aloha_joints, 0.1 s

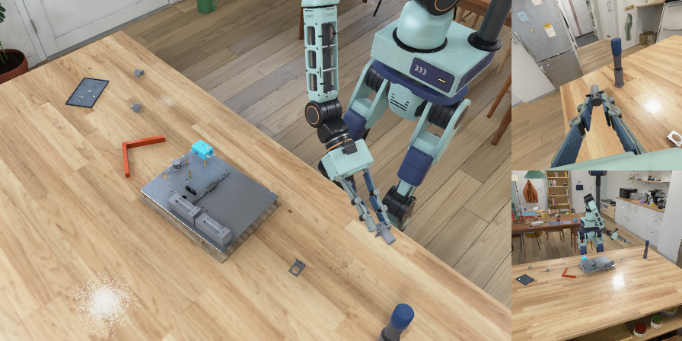R joints 24 60 29 112 88 37 12, 527 243 923, 26 85 -47, 96 -29 0, 22. Torso joints 431. Base. Camera 1126 473 1765, -45 -47 -75, -72 70 0
[0.414, 1.049, 0.500, 1.961, 1.537, 0.647, 0.208, 0.16, 0.431, 0.000, 0.000, 0.000]

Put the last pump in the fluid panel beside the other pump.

[0.415, 1.050, 0.500, 1.961, 1.537, 0.648, 0.208, 0.07, 0.431, 0.000, -0.001, 0.000]
